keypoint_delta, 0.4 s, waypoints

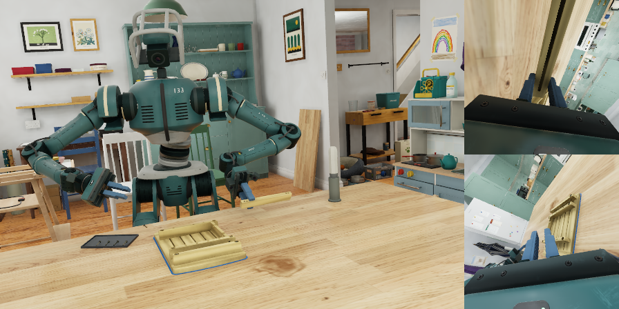R -343 285 1189, 90 15 -41, -38 73 -57, 13. L 30 376 1312, 32 50 -80, 19 -87 -46, 27. Base. Camera 447, -1 16 99, 100 8 0

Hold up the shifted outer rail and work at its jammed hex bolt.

R496503484510498541519481534 L504453491483552525489503504 B500500500
